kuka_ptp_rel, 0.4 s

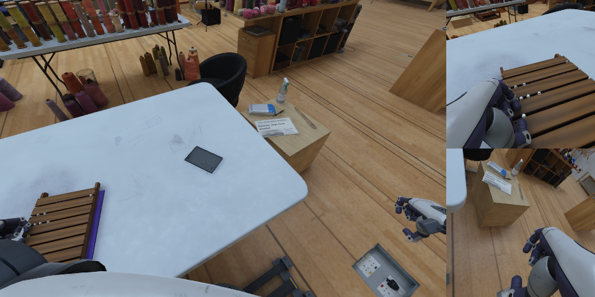R joints -26 53 23 118 50 -62 11, 421 -448 129, 0 0 -100, 100 0 0, 26, tips 16 18 107, 16 76 107, 6 44 75, -10 40 66, -21 39 59. L joints -42 37 59 64 103 -69 -43, 168 674 35, 23 -46 -86, -90 -44 0, 7, tips 17 -31 107, 18 -63 108, 6 -43 74, -10 -40 66, -21 -39 60. Torso joints 735. Base. Head 12 49. Camera 126 16 683, 64 14 -76, 21 -98 0

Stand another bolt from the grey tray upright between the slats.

R: PTP_REL {A1 -0.03, A2 0.00, A3 0.03, A4 -0.11, A5 0.09, A6 0.08, A7 -0.11}
R: GRIP(26.3)
L: PTP_REL {A1 -3.10, A2 -2.96, A3 0.33, A4 11.04, A5 -3.07, A6 4.77, A7 8.81}
L: GRIP(8.5)
L: SET_thumb({thumb_x 1.2, thumb_y -0.6, thumb_z -1.1})
L: SET_index({index_x 0.5, index_y 1.1, index_z -1.1})
